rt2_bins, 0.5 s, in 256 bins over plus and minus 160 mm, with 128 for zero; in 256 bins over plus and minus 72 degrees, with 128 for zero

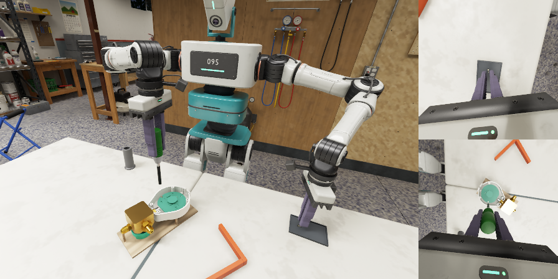R 513 -34 245, -1 0 -100, 100 2 -1, 33. L 405 430 36, -1 0 -100, -98 -18 1, 10. Base. Camera 933 280 540, -84 -30 -45, -36 93 4

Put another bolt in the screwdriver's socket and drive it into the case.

0 128 128 128 128 128 128 255 129 117 112 128 128 130 235 128 128 128
